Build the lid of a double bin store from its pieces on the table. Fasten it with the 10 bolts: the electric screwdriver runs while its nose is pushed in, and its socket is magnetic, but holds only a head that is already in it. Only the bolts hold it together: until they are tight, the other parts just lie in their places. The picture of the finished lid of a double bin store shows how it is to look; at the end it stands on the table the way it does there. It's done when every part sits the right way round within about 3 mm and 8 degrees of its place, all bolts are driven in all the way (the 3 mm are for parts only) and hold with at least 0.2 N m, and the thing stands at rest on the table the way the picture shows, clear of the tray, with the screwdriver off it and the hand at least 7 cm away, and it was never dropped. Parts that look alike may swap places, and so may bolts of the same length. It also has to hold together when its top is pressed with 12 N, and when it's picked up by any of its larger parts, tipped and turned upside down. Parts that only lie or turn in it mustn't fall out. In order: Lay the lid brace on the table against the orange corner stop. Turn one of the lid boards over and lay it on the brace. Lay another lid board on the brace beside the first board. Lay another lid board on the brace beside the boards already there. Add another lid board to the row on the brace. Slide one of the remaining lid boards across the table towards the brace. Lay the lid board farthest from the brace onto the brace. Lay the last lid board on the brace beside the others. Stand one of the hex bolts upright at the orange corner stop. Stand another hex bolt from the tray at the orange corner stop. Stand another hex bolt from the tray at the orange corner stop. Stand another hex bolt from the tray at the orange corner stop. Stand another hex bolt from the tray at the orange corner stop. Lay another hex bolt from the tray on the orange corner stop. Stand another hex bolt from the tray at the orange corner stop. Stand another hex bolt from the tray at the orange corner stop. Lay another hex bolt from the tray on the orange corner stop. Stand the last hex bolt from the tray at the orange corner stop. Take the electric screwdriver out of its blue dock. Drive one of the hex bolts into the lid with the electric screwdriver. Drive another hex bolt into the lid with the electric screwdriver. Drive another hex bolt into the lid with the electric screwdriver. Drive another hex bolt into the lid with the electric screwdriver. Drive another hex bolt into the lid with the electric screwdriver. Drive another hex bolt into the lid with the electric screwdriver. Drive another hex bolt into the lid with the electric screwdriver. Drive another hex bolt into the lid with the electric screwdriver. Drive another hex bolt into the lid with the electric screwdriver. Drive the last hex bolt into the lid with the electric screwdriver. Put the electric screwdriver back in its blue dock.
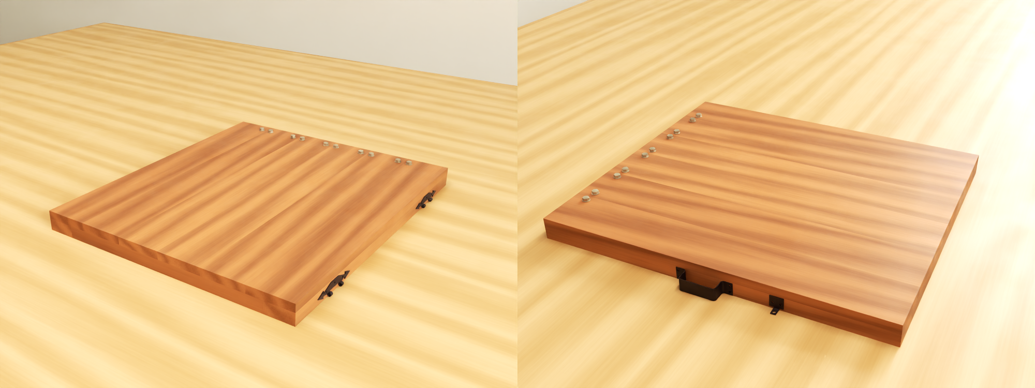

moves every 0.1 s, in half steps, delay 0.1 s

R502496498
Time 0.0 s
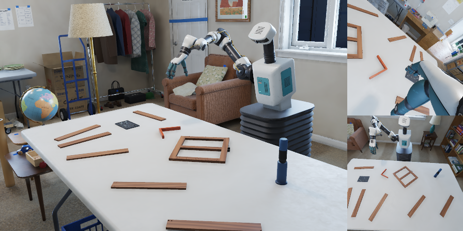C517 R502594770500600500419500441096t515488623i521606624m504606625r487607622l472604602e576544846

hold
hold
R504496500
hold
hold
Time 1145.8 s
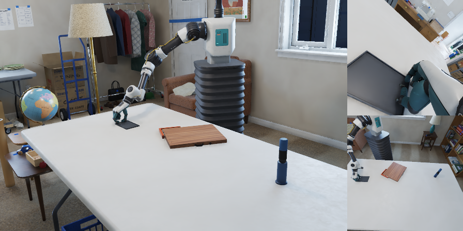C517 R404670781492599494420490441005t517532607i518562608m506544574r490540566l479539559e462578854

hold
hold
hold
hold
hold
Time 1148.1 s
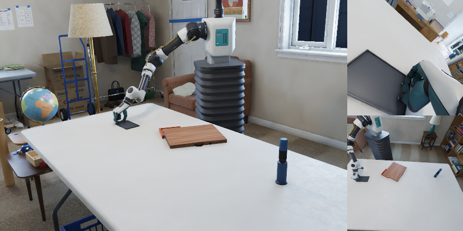C517 R404671781492599494420490441000t518541604i519553606m507544565r490541558l479541553e462578854

Rt500501500m500500501r500501500l500500501
Rr500501501
Rm500500502
Rr500500501
hold
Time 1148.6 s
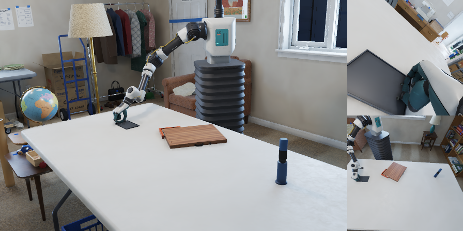C517 R404671781492599494420490440000t517541604i519553606m507544566r490542559l478541553e462578854

hold
Rm500500501
hold
hold
Rl500500501
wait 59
Ri500499500
R504496500t500500501i500500501m500500501r500500502l501499501
R504494500t500498501i499502501m500499503r500498503l501498503
Rt500496502i499503502m500499505r500497504l500500503
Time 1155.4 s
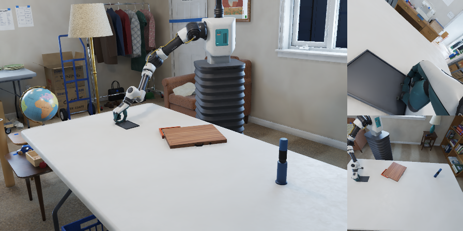C517 R404671781492599494420490441000t517540605i519554607m507544568r490541561l479540555e462578854

Rm499501504r500498504l500500503
R504496498i500502501m499501503r500500502l500500502
R508494493502500500500m500500502r500500502
R509496489502500498500m500500502r500501501l500500501
R509496487504500498500r500501501l500500501
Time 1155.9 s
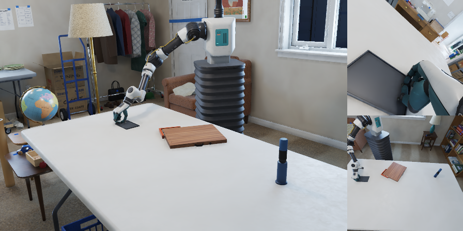C517 R405671780492600494420490440000t517537606i519557608m506544573r490539565l479539559e462578854

R509496489504500496500m500500501r500501501
R511496489
R511498489504500498500
R511500489504500498500
R509498489504500496500
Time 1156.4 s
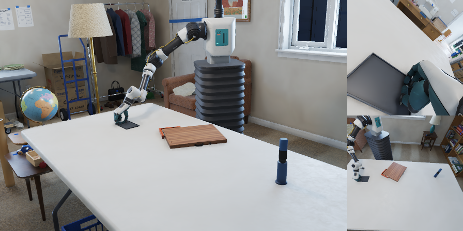C517 R407671777495600497420494440000t517537606i519557608m506544574r490540566l478539559e463579852

R509498489t500498500i499502500
R506500494i499503500
R502500500
R500500504
Ri499502501
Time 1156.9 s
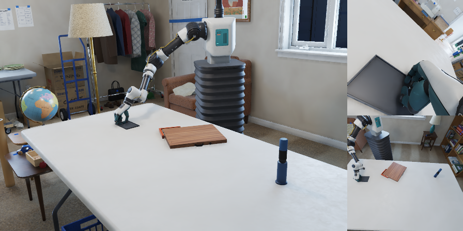C517 R407671776496600498420496440001t517535606i518559607m506544574r490540566l478539559e463580851

R502502504i499502501
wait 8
Rt501499501
hold
hold
Ri499501502
Rt500499501
hold
hold
hold
hold
hold
hold
Ri500502500
hold
hold
hold
Rt499499500
Ri499501501
hold
hold
hold
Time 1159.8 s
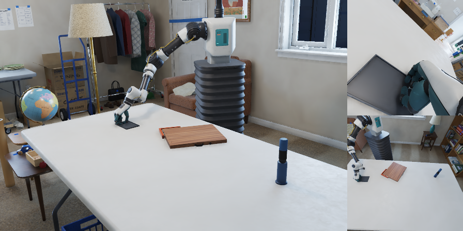C517 R407671776496600498420496440002t517534606i518559608m506544574r490540566l478539559e463580851

hold
Rt500499501
hold
hold
Ri500500502
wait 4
Ri499501500
hold
hold
hold
Rt501500500
hold
hold
hold
R502500502t500499500i499502500
R502498502i499503500
R502494502t499498500
R502488502
R502480500
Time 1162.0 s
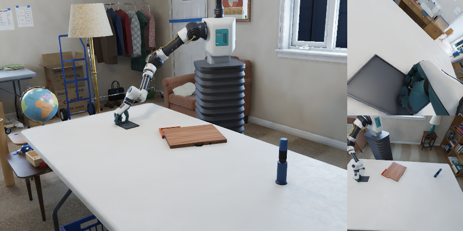C517 R407671776497600498420496440005t517533606i518562608m506544574r490540566l478539559e462579851

R502474500i500499500
R501474508t500501500
R499478518
R498480528
R500480532
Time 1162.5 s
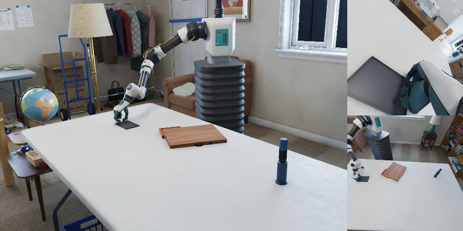C517 R407666779496600498420496440004t517534606i518561608m506544574r490540566l478539559e457570853

R500478532
R500480528
R499484522
R503486516
R503488510
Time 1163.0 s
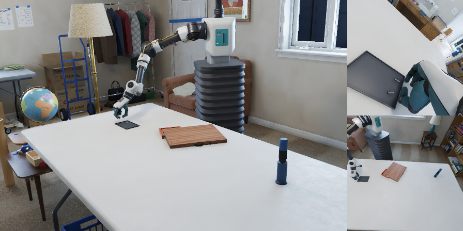C517 R406663785496600498420496440004t517534606i518561608m506544574r490540566l478539559e453560854

hold
hold
hold
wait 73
R506496500500502500500t500499500i500499500
R516500499500506500500t501502499i501497499m500500499r500500499l501500499
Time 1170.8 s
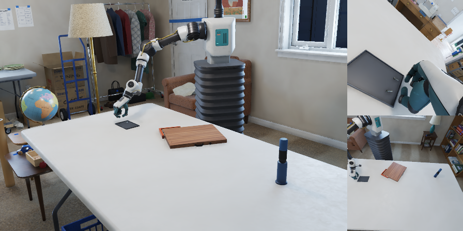C517 R406662786497600498420496440004t517534606i518561608m506544574r490540566l478539559e453559854

R526506496500512500500t501504498i501495498m500500497r500500497l501500497
R530512494500516500500t500500501i500499500m500500501r500500501l500499500
R530518494500518500500t500499501i500501501
R526522494500516500500m500500502r500500502l500500502
R522524495500512500500i500501500
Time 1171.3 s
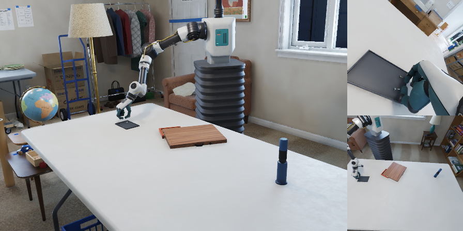C517 R411666785497600498414496450002t518534606i518559608m506543574r490540566l479539559e457568857

R514520495
R508514497
R504506498
hold
hold
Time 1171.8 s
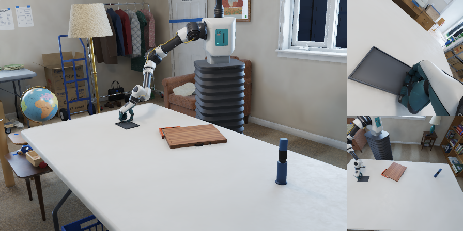C517 R414671784497600498412496453002t518534606i518560608m506543574r490540566l479539560e461574857

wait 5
R502498500
R502500500
hold
hold
hold
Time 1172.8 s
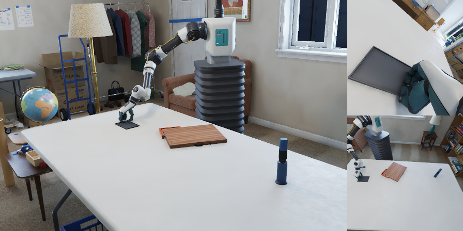C517 R413671784497600498412496453002t518534606i518560608m506543574r490540566l479539560e461575857

hold
Rt500499501
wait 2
Rt500498501
R502498498500506500500
R500498496500514500500
R499498492500522500500
R497498490500528502500
R495498492502528502500
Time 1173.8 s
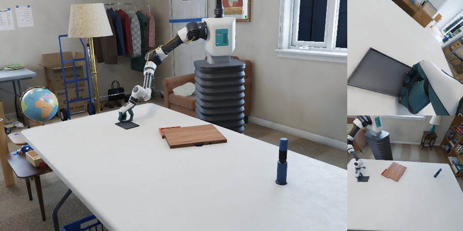C517 R413671783497600498407497463003t517533607i518560608m506543574r490540566l479539560e462578855

R492498497502526502500
R492498501500524500500
R492498503500524500500t500501500
R494498504500518500500
hold
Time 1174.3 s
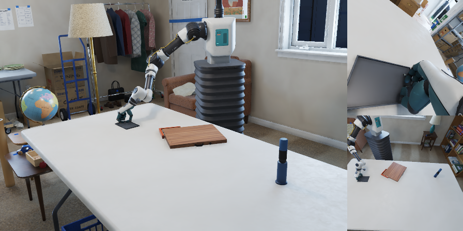C517 R411671783497600500401497484004t518533607i518560608m506543574r490540566l479539560e464581852

R500498500
hold
hold
hold
hold
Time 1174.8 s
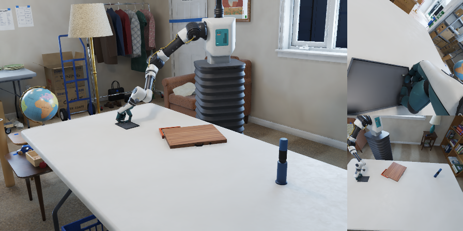C517 R410671783497600500401497486003t517534606i518560608m506543574r490540566l479539560e464582852

hold
Ri500499500
Rt500503499i500497499m500500499r500500499l500500499
Rt501505498i501495498m500500497r500500497l500500497
R502496500500502502500t501506497i501494497l501500497
Rt500503499i500497499m500500497r500500497
Rt500503499i500497499m500500497r500500497l501501498
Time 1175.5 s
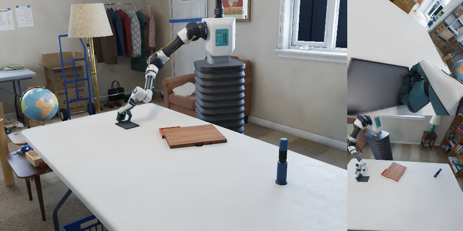C517 R410671783496600499401496487000t518539604i519554605m506543571r491540563l479539557e464582852

Rt500502500m500500497l500500498
R502498498t500503499m500500497r500500497l500500498
Rt500501501i500499501m500500497r500500497l500500498
Rr499501498
Rm500501499l500501499
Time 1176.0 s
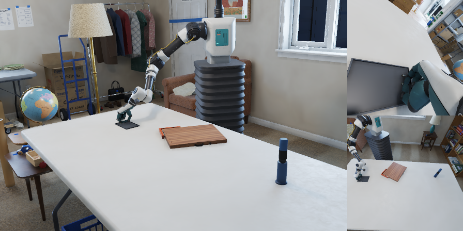C517 R410671783496600499401496487000t518540605i519554606m507544567r491540559l479540554e465582852

Rt500502500i500498499r499502500
Rt500503499i500497499
Rt501504498i501496498r500501500
Rm500500499r500501499
Rt501505498i501495498m500500498r500501498l500501499
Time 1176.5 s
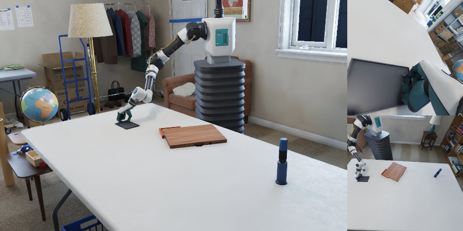C517 R410671783496600499401496487000t518540606i519553607m507544566r490542559l479541553e465582852

hold
Rm500500498r500501498l500501498
Rt500505497
hold
hold
Rm500501499
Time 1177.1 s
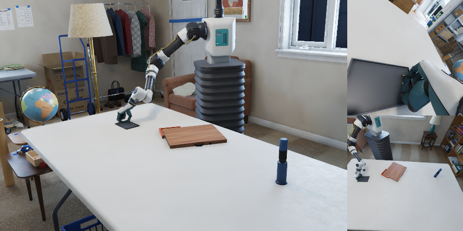C517 R410671783496600499401496487000t518540606i519553607m507544564r490543557l478542551e465582852

Rt500503498i500497498
Rt500501500i500499500m500500501
Rt500498500i500502500m500499501
Rt500497500i500503500
Rt500497500i500503500
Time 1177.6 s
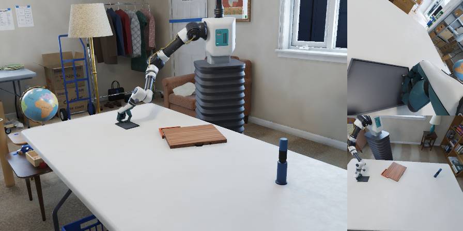C517 R410671783496600499401496487000t518539606i519554607m507544564r490543557l478542551e465582852

hold
hold
Rt500498500
hold
hold
hold
Rt500500501
R502498500
hold
Rt500501500
R502498500
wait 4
Rm499499510r500497509l501497508
Rt500502499i500498499m500499509
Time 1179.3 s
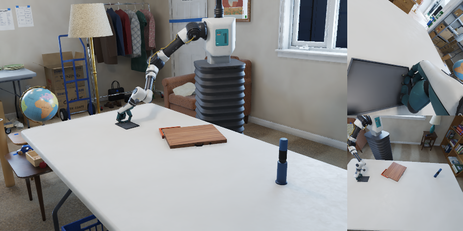C517 R410671783496600499401496487000t518537606i519556607m507544564r490543557l478542551e465582852

Rt500504498i500496498m500500504r500499504l501499504
Rt500505498i500495498m500500497r500500497l500501498
Ri501496499m500500497r500500497l501500497
Rt500503499m500500497r500500497l500500498
Rt500504499i500496499m500500497r500500497l500501498
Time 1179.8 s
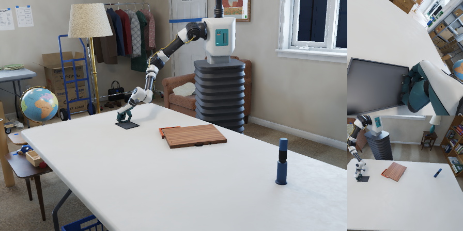C517 R410671783496600499401496487000t518540604i519553606m506543569r490540561l479539555e465582852

R502498500l500501498
Ri500496498m500500497r500501497l500501498
Rt501505498l500501498
Rm500501498
Rm500501498r500501499l500501498
